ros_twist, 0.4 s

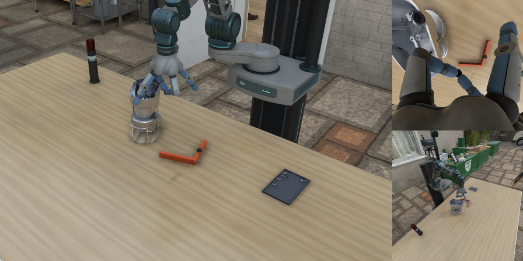R 546 -95 191, 0 0 -100, 40 92 0, 7, tips 0 -13 127, 112 0 148, 0 13 127, -111 0 148. Base. Camera 1530 742 888, -68 -49 -54, -60 80 3

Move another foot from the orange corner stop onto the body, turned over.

twist: {linear: {x: -0.009, y: -0.220, z: 0.059}, angular: {x: 0.00, y: 0.00, z: 0.40}}
gripper: {position: 0.004}
thumb: {thumb_x: 0.000, thumb_y: 0.000, thumb_z: 0.000}
index: {index_x: 0.000, index_y: 0.000, index_z: 0.000}
middle: {middle_x: 0.000, middle_y: 0.000, middle_z: 0.000}
ring: {ring_x: 0.000, ring_y: 0.000, ring_z: 0.000}
cmd_vel: {linear: {x: 0.000, y: 0.000}, angular: {z: 0.000}}
